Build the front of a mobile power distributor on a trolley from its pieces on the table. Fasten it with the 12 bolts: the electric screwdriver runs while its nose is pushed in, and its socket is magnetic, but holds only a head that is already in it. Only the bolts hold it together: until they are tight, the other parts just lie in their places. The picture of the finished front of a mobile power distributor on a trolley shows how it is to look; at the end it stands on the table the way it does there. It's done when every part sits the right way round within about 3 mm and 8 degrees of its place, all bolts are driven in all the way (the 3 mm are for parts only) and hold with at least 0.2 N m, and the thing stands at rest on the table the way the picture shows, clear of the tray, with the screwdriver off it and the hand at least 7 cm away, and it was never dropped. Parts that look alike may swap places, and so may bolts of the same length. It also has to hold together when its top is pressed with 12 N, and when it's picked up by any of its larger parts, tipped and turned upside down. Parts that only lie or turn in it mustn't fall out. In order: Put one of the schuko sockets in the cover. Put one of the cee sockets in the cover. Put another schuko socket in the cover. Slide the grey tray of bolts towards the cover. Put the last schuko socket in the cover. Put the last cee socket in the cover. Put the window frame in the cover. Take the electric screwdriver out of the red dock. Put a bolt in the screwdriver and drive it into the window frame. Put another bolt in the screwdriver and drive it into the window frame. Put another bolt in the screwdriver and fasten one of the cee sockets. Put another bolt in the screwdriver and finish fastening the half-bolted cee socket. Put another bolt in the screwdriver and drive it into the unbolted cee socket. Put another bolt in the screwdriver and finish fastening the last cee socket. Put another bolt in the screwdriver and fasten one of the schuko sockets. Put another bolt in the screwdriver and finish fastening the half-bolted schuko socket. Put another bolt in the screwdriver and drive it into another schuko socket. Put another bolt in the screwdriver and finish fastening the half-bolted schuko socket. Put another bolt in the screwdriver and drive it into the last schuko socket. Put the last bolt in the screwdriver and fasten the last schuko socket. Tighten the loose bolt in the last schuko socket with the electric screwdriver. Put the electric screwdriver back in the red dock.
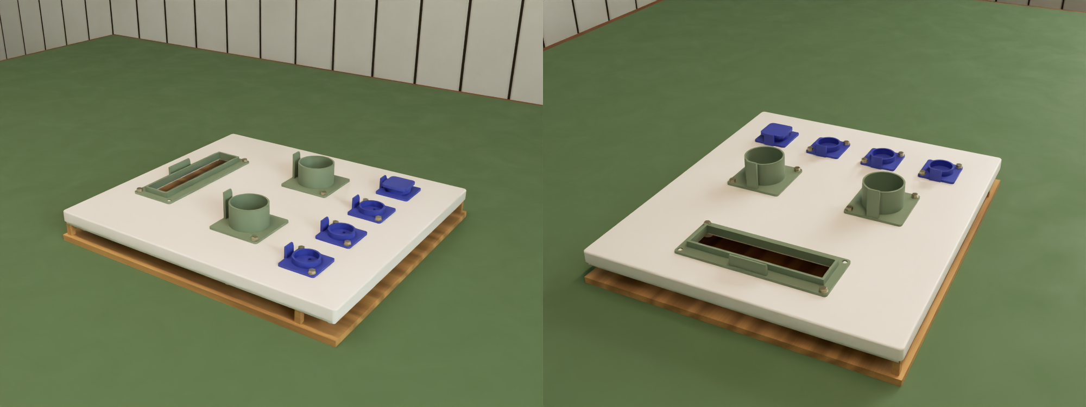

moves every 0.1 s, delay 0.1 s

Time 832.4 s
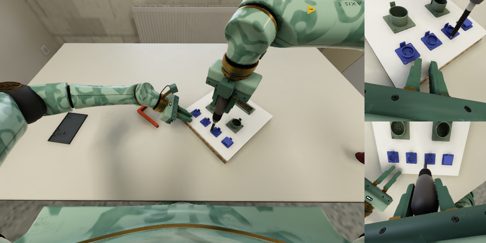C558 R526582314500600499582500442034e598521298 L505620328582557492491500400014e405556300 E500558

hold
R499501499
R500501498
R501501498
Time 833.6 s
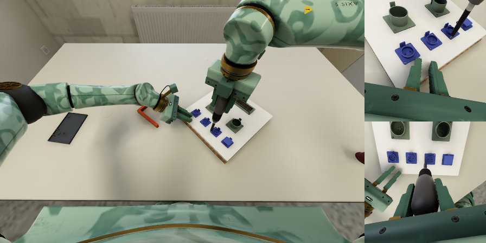C558 R526582314501600499582499442034e597521298 L505620328582557492491500400014e405556300 E500558

hold
R501502499
hold
R501501499
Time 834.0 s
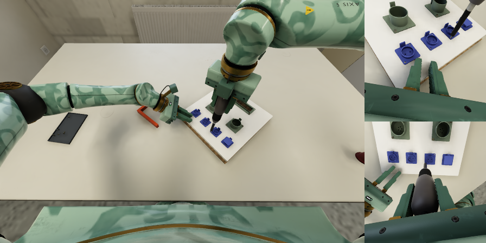C558 R526583314500600500582500442034e598521298 L505620328582557492491500400014e405556300 E500558

hold
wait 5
R500500499
R500498499
R500498499
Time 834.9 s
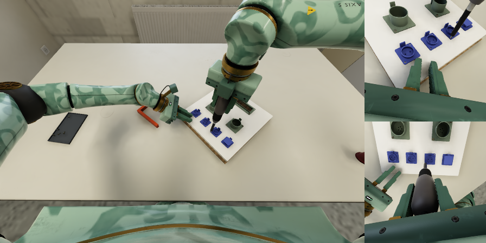C558 R526582314500600500582500442034e598521298 L505620328582557492491500400014e405556300 E500558

R500497500
hold
hold
hold
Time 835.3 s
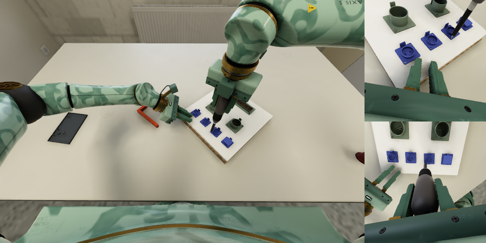C558 R526582314500600499582499442034e598521298 L505620328582557492491500400014e405556300 E500558

hold
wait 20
R500499500501501500500
R500500500
R500501501
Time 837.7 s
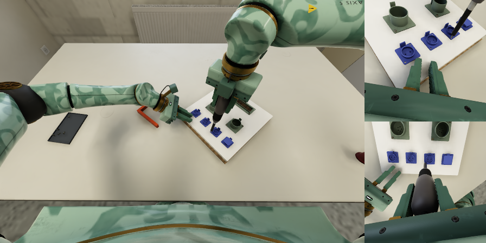C558 R526582314500600500581500442034e598521298 L505620328582557492491500400014e405556300 E500558

hold
R499500500
R499500499
hold
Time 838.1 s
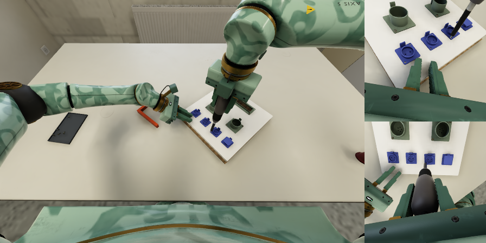C558 R526582314501600500581500441034e597521298 L505620328582557492491500400014e405556300 E500558

R501500499
hold
R501501500
R501501501
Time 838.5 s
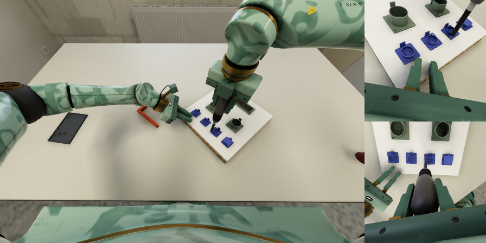C558 R526582314500600500581500441034e598521298 L505620328582557492491500400014e405556300 E500558

R500501502
R499501501
R498501500
R499501499
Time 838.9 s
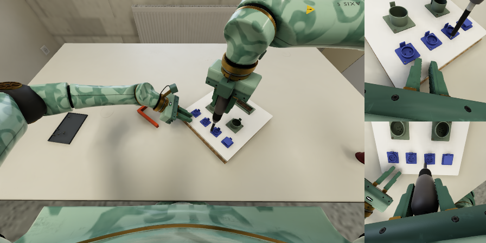C558 R526582314501600500581499441034e597521298 L505620328582557492491500400014e405556300 E500558

R500501499
R501501498
R501501499
R501501500
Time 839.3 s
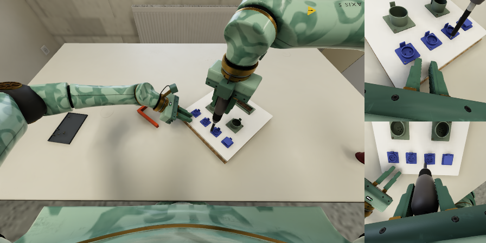C558 R526582314500600501581500441034e598521298 L505620328582557492491500400014e405556300 E500558

R501501501
R501502502
R500502502
R498501501
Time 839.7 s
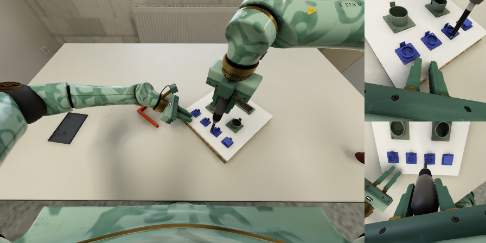C558 R526582314500600499581500441034e598521298 L505620328582557492491500400014e405556300 E500558

R498501499
hold
R501502499
R502502499
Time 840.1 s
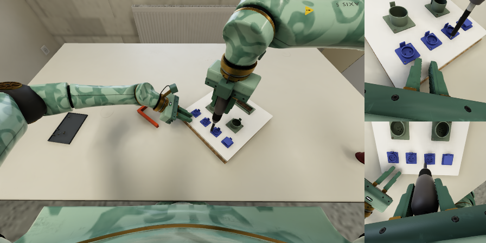C558 R526582314501600500581500441034e597521298 L505620328582557492491500400014e405556300 E500558

hold
hold
R500501499
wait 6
R500499499
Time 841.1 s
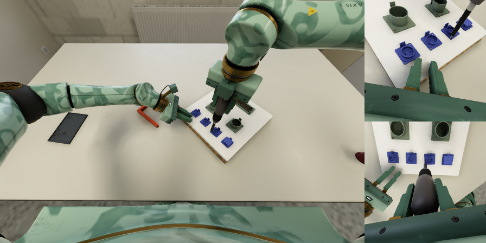C558 R526582314500600501581500441034e598521298 L505620328582557492491500400014e405556300 E500558

R500498499
R500498500
R500497500
hold
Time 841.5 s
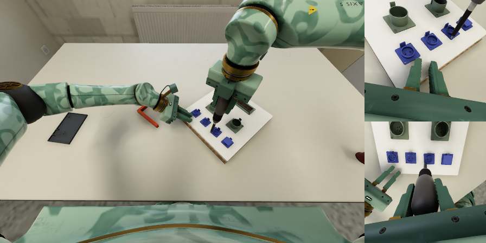C558 R526582313500600500581500441034e598521297 L505620328582557492491500400014e405556300 E500558

hold
hold
hold
hold
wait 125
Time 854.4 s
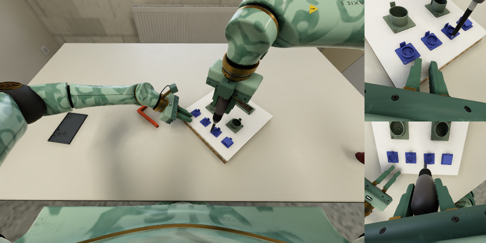C558 R526582313500600500581500441034e598520297 L505620328582557492491500400014e405556300 E500558

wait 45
R500499500
R500499501499499500500
R499500501
hold
R500500500
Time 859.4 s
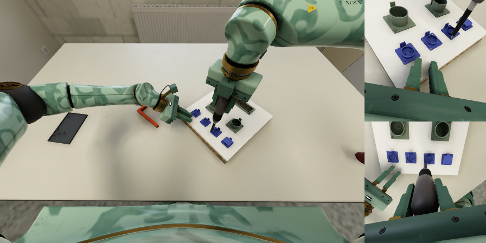C558 R526582314500600499582499442034e597521298 L505620328582557492491500400014e405556300 E500558

R501500500
hold
R500500500
hold
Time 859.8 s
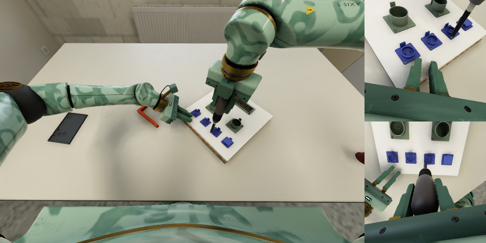C558 R526583314500600499582499442034e598521298 L505620328582557492491500400014e405556300 E500558

hold
hold
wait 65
R500498501
hold
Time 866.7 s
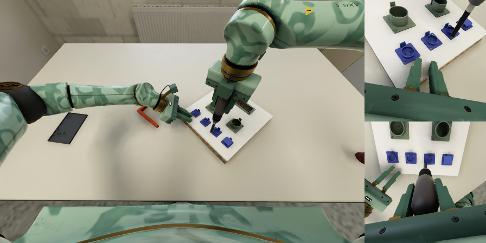C558 R526583314500600499582499442034e597521298 L505620328582557492491500400014e405556300 E500558

hold
R500499500
R500499501
hold
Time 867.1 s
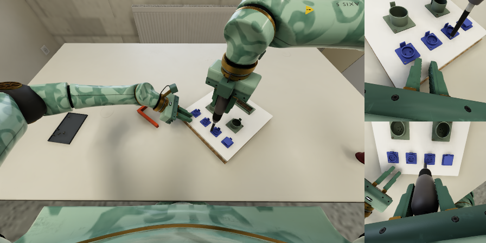C558 R526583314500600499582499442034e597521298 L505620328582557492491500400014e405556300 E500558

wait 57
R500499499
hold
R500500499
R499501500
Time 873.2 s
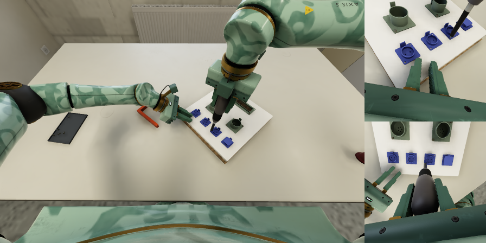C558 R526583314500600499582499442034e597521298 L505620328582557492491500400014e405556300 E500558

R499501500
R500501500
R500502500
R500503500
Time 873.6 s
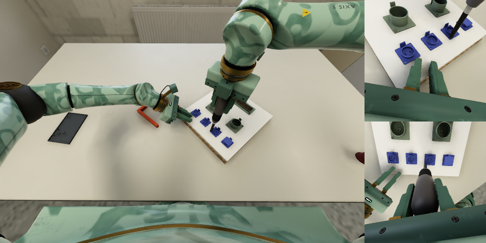C558 R526584315500600499582499442034e597521298 L505620328582557492491500400014e405556300 E500558

R500504500
R500505500
hold
R500504499
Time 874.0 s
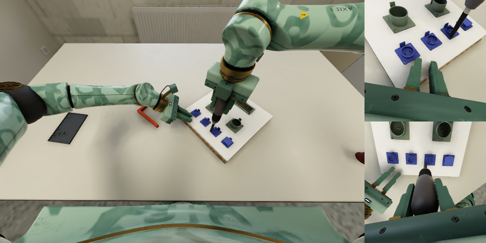C558 R526584315501600499582499442034e597522298 L505620328582557492491500400014e405557300 E500558

hold
R501503500
hold
hold
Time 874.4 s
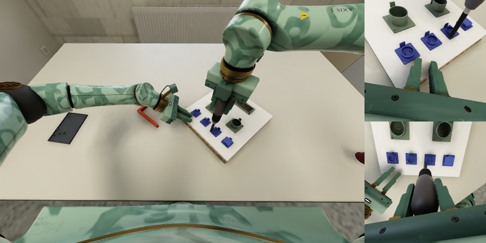C558 R526584315500600499582499442034e597522298 L505620328582557492491500400014e405557300 E500558

hold
hold
hold
R500502500
